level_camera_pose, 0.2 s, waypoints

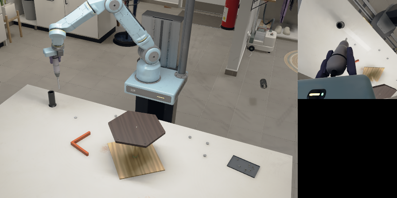R -458 931 1747, -11 97 21, 86 -2 52, 34. Base. Camera 1266, 3 56 83, 100 -6 0
R386733687489597521586498552034 B500500500

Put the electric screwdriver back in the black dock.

R372740696483596521578500562000 B500501500
